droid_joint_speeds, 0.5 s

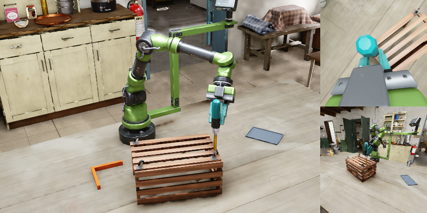R joints -1 23 41 86 -82 94 69, 459 136 274, 43 -44 -79, -71 -70 0, 29. Camera 1514 -548 981, -81 36 -46, 42 90 -4

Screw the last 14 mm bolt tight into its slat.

[0.00, 0.01, 0.00, 0.00, 0.00, 0.00, 0.00, 1.00]
